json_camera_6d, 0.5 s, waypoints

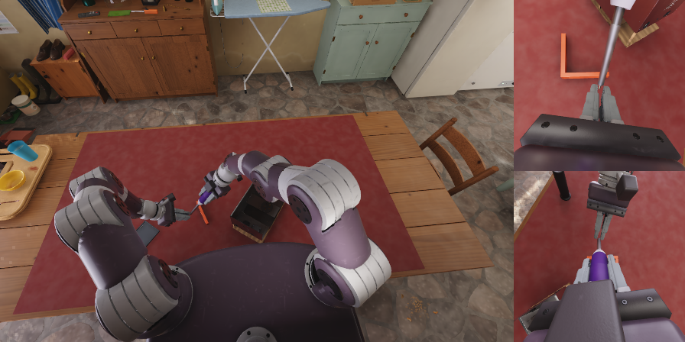R -206 105 884, -58 58 57, -57 -79 22, 31. L -309 196 963, 57 28 77, 30 80 -52, 9. Base. Camera 1784, 0 -54 -84
{"right": {"position": [-0.206, 0.105, 0.884], "rotation": [-0.576, 0.196, -0.793, -0.571, -0.791, 0.219], "gripper": 0.031}, "left": {"position": [-0.309, 0.196, 0.963], "rotation": [0.762, -0.528, -0.376, 0.300, 0.801, -0.518], "gripper": 0.009}, "base": [0.000, 0.000, 0.000]}

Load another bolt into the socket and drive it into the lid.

{"right": {"position": [-0.200, 0.095, 0.872], "rotation": [-0.575, 0.195, -0.794, -0.571, -0.791, 0.219], "gripper": 0.021}, "left": {"position": [-0.317, 0.198, 0.960], "rotation": [0.755, -0.562, -0.338, 0.341, 0.776, -0.530], "gripper": 0.010}, "base": [0.000, 0.000, 0.000]}
